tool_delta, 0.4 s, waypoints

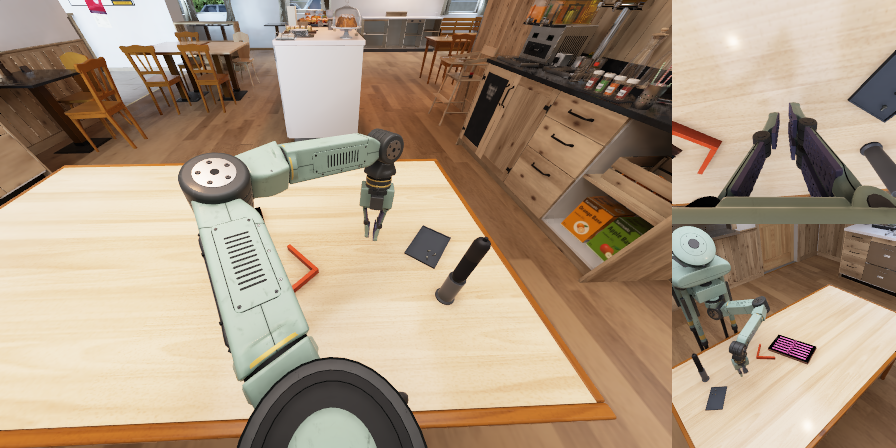R 104 482 449, -3 98 -20, 99 0 -14, 11. Base. Head -2 45. Camera 559, 0 71 71, 100 0 0

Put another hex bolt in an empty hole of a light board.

R489643534505492521500
